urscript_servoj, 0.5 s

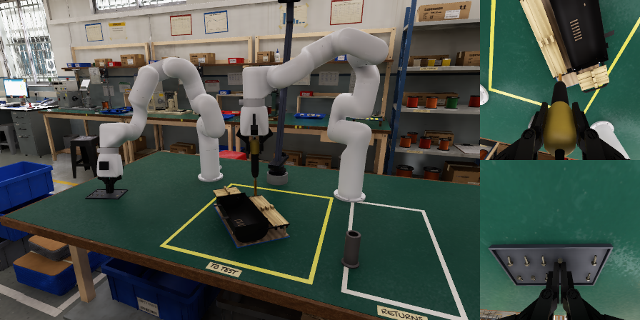R joints -39 18 -8 133 37 27 84, 392 -658 31, 25 8 -97, -30 96 0, 2. L joints 33 -12 21 125 4 67 -108, 293 -10 247, 0 2 -100, 34 -94 -1, 35. Camera 1280 342 530, -88 -37 -30, -38 92 -2
servoj([-0.6853, 0.3087, -0.1397, 2.3233, 0.6407, 0.4761, 1.4585]) # right
rq_move(250) # right
servoj([0.5832, -0.2062, 0.3628, 2.1866, 0.0718, 1.1630, -1.8884]) # left
rq_move(156) # left

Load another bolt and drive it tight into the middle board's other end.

servoj([-0.6622, 0.2076, -0.1498, 2.3817, 0.5693, 0.5324, 1.4283]) # right
rq_move(255) # right
servoj([0.5832, -0.2034, 0.3632, 2.2026, 0.0712, 1.1441, -1.8888]) # left
rq_move(255) # left
